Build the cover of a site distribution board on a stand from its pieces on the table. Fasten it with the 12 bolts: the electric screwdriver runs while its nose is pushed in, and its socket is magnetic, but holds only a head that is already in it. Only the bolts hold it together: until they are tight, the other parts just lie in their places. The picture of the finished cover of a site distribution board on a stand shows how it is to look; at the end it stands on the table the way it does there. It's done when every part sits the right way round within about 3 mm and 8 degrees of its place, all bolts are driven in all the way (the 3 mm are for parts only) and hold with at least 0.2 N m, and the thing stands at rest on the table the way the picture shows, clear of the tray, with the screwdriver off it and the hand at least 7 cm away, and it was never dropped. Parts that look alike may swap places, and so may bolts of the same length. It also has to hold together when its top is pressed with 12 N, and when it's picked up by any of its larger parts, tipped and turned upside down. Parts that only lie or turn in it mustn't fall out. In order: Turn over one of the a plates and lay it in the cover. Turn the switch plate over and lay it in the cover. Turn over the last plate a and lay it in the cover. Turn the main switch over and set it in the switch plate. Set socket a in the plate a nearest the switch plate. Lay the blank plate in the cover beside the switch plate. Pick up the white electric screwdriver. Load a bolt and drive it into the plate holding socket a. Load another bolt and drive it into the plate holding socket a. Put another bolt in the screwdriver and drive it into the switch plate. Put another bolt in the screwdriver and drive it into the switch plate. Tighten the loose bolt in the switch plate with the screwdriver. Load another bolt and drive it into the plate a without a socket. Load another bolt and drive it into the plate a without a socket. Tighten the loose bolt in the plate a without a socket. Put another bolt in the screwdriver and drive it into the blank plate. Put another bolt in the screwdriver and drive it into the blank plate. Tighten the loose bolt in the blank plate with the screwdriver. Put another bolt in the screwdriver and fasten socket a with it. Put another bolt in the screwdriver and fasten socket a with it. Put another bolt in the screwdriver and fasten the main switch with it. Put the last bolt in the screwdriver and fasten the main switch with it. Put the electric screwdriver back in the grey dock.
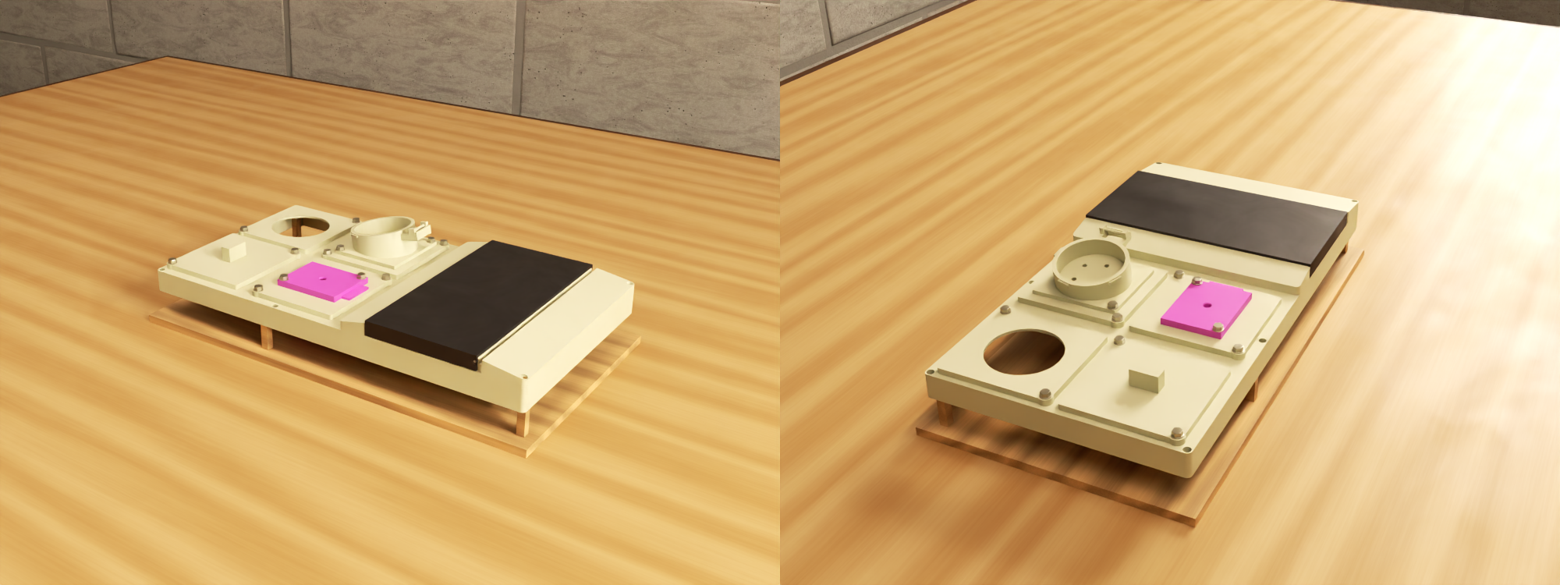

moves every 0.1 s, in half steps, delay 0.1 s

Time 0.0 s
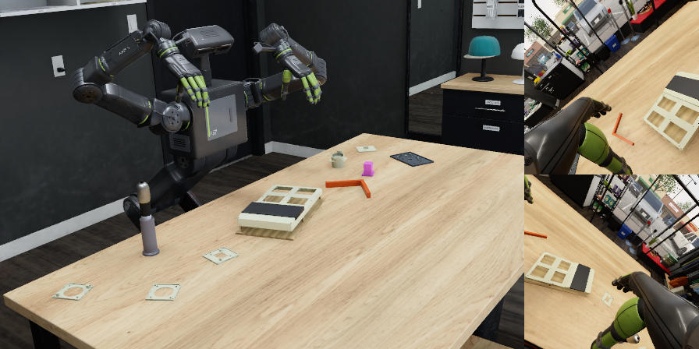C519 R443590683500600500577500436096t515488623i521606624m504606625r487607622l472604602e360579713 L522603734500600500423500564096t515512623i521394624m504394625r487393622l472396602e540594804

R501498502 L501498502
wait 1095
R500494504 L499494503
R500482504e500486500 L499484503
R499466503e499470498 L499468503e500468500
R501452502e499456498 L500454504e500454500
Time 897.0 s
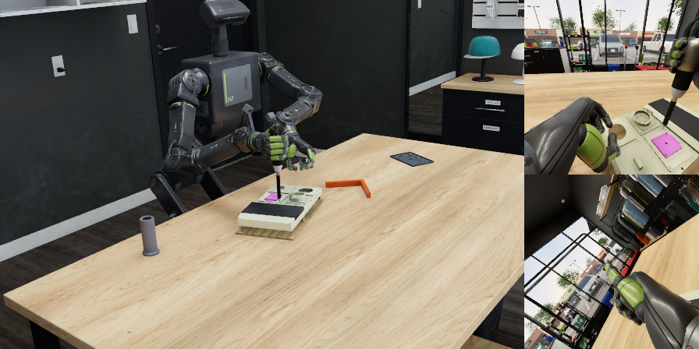C519 R517622678596493472472494404000t566595580i522537574m505532569r489531568l472542573e418657750 L519659715481576438414517548002t517465606i518440608m507457574r490460566l479461559e537624829

R499498506
hold
R499498503
hold
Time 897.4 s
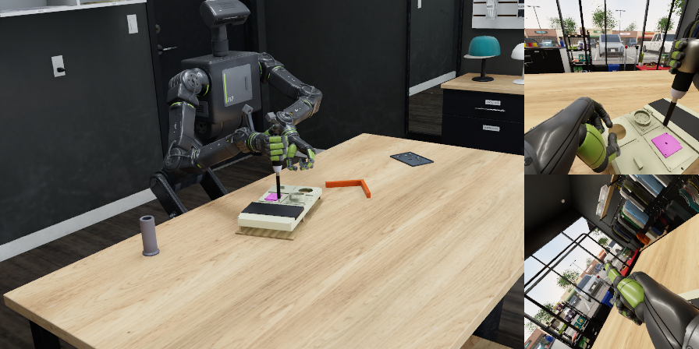C519 R517622678596493472472494404000t566595580i522537574m505532569r489531568l472542573e418657750 L519659715481576438414517548002t517465606i518440608m507457574r490460566l479461559e537624829

R499498503
hold
R499498503
hold
hold
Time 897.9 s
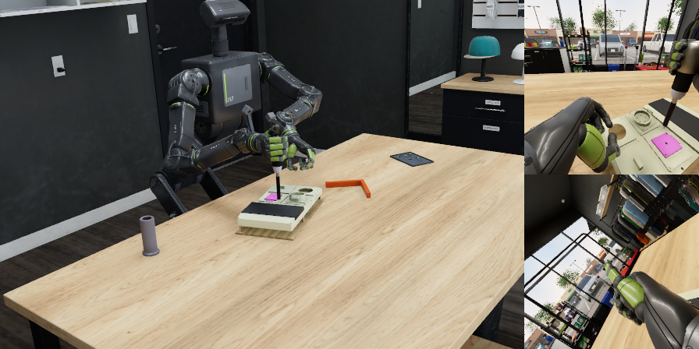C519 R517623678596493472472495404000t566595580i522537574m505532569r489531568l472542573e418657751 L519659715481576438414517548002t517465606i518440608m507457574r490460566l479461559e537624829

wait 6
R500498504
hold
R503498505
R504496507
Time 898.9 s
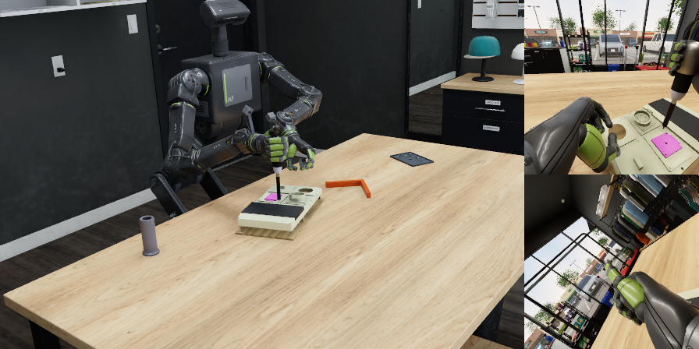C519 R517623678596493472472494404000t566595580i522537574m505532569r489531568l472542573e419657751 L519659715481576438414517548002t517465606i518440608m507457574r490460566l479461559e537624829

hold
R501496506
hold
R500496504
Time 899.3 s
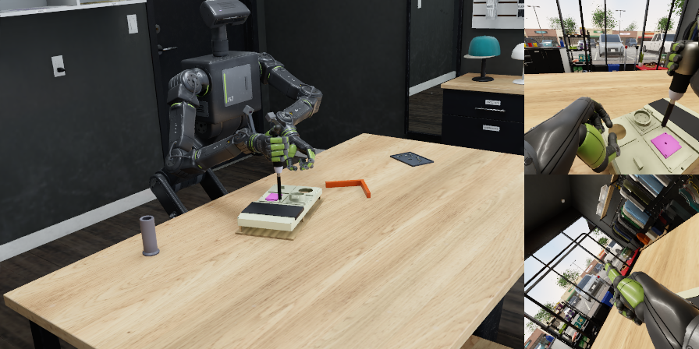C519 R518623679596493473472494404000t566595580i522537574m505532569r489531568l472542573e419658751 L519659715481576438414517548002t517465606i518440608m507457574r490460566l479461559e537624829

hold
R498496501
hold
R498500501
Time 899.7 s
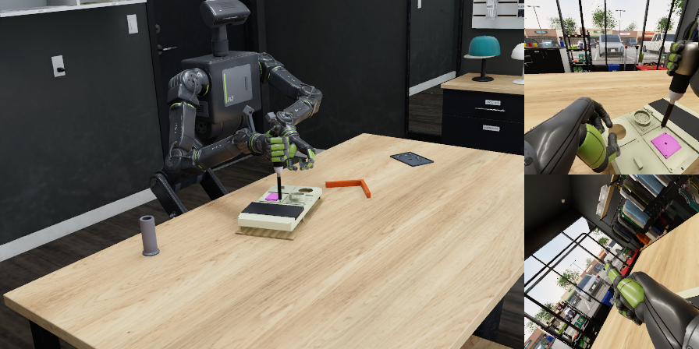C519 R518623679596493473472494404000t566595580i522537574m505532569r489531568l472542573e419658751 L519659715481576438414517548002t517465606i518440608m507457574r490460566l479461559e537624829

R499502503
R501502502
hold
hold
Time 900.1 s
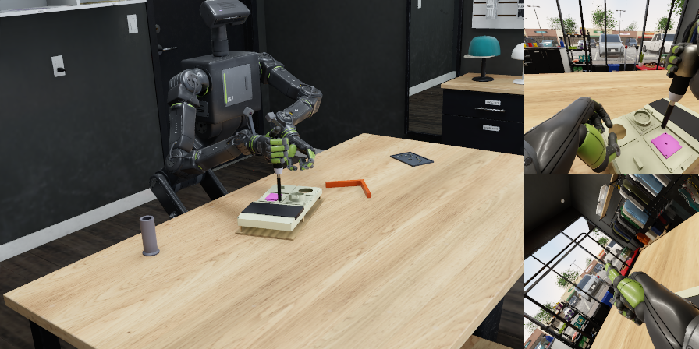C519 R518624679596493472472495404000t566595580i522537574m505532569r489531568l472542573e419658752 L519659715481576438414517548002t517465606i518440608m507457574r490460566l479461559e537624829

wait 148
L500496504
R499498503 L505496509500498500500
R499500506 L514496515503496501500t500501500i500499500
R500502504 L527500528504494502500
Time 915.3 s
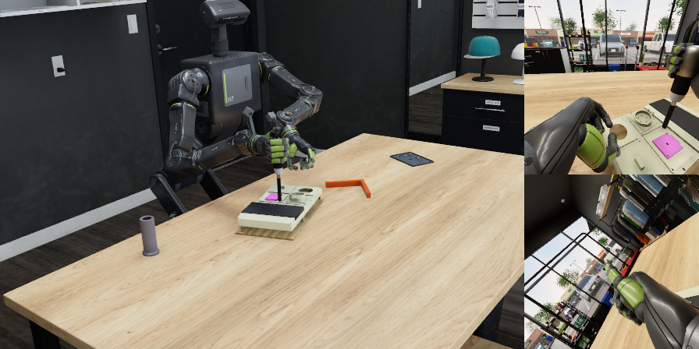C519 R518624679596493472472494404000t566595580i522537574m505532569r489531568l472542573e419658752 L521659717481577439413517547002t517466606i518440608m507457574r490460566l479461559e538624829

R501506502 L540502541506490501500
R503508501 L552508557506486501500e540500534
R501508502 L558510568507484500500
R501508502 L562512570508484502500
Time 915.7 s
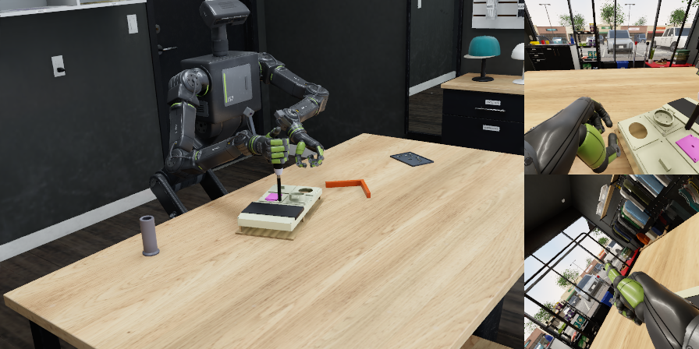C519 R518625679596494473472494404000t566595580i522537574m505532569r489531568l472542573e419658752 L532661728487579440409514539003t517466606i518440608m507457574r490460566l479461559e546625837

Re498504501 L560512567509484504500e539504544
L562510567510482501500
R498506501 L568508569510482501500
L571508569508484502500e537496552
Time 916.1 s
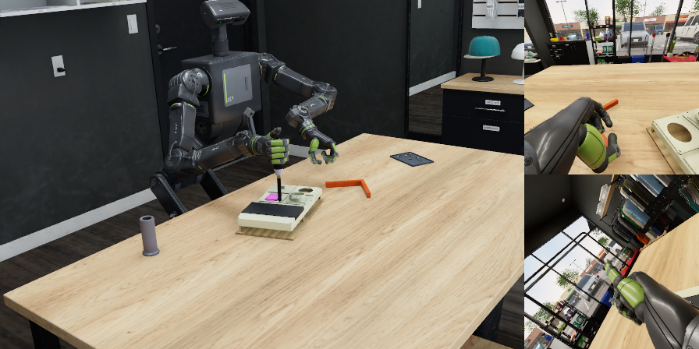C519 R518625679596494473472494404000t566595580i522537574m505532569r489531568l472542573e419658751 L546664743493583445404510528003t517466606i518440608m507457574r490460566l479461559e554626848

R499508503 L572508571508484502500
L573508573508482502500
L572510575508482502500e528494558
L568508576508484502500
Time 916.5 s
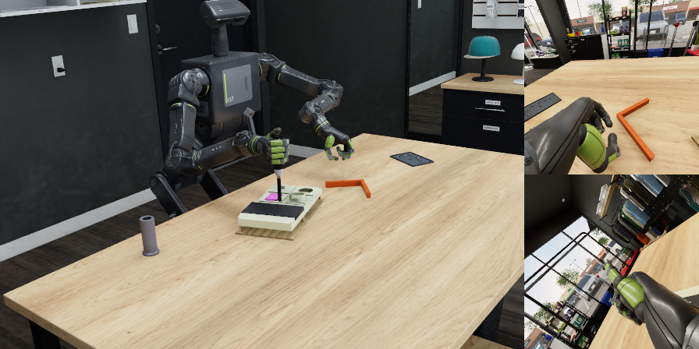C519 R518625679596494473472494404000t566595580i522537574m505532569r489531568l472542573e419658751 L562666759499586449402508516003t517466606i518440608m507457574r490460566l479461559e562625861

L564504573508484502500
L565508571510482501500e519490550
L564510566510484501500
L564510566508484502500
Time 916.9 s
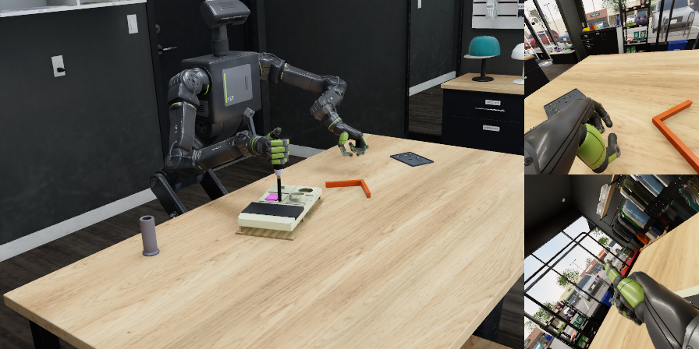C519 R518625679596494473472494404000t566595580i522537574m505532569r489531568l472542573e419658752 L575668773503589454400506505003t517466606i518440608m507457574r490460566l479461559e565624870

L562514567508482502500
L563512569508482502500e511490545
L567512571508482502500
L569510570508484502500
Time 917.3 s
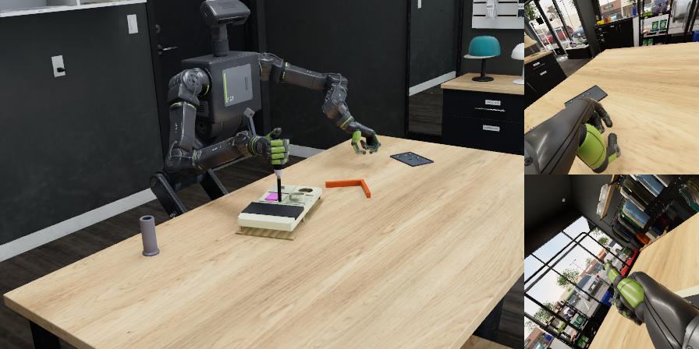C519 R518625679596494473472494404000t566595580i522537574m505532569r489531568l472542573e419658752 L589671788507591460400504492003t517466606i518440608m507457574r490460566l479461559e568623880

L567510567510484501500
L567510567510482501500e504488533
L564508566508482502500
L567506567508482502500
